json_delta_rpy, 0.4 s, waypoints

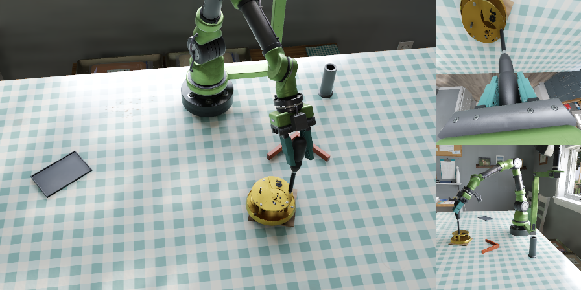R 455 182 987, 55 16 -82, -28 96 0, 39. Camera 1229 -98 1974, -64 7 -76, 11 99 0

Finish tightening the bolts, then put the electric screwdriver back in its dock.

{"arm": {"position": {"x": 0.7, "y": 1.3, "z": -6.2}, "rotation": {"roll": -0.1, "pitch": 0.0, "yaw": 0.2}, "grip": 0.31}}
